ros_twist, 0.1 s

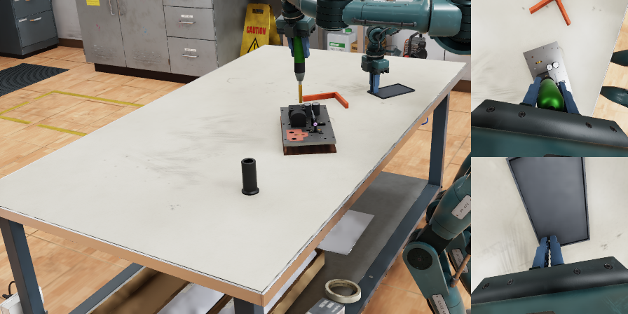R 476 -365 15, 0 0 -100, -82 58 0, 6. L 571 52 259, -1 -26 -96, -100 3 0, 34. Base. Camera -252 1719 776, 50 -76 -42, -85 -52 -7

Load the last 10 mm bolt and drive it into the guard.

right_twist: {linear: {x: -0.023, y: -0.008, z: 0.016}, angular: {x: 0.00, y: 0.00, z: 0.00}}
right_gripper: {position: 0.000}
left_twist: {linear: {x: 0.000, y: 0.000, z: 0.000}, angular: {x: 0.00, y: 0.00, z: 0.00}}
left_gripper: {position: 0.000}
cmd_vel: {linear: {x: 0.000, y: 0.000}, angular: {z: 0.00}}
